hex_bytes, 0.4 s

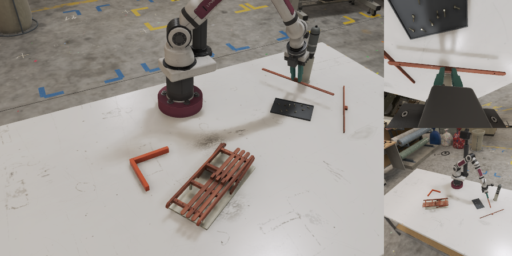R 410 759 1247, 23 94 26, -78 2 62, 17. Camera 827, 0 63 78, 100 0 0

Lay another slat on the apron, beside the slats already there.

BAF7C860F6FD7F2565DCE
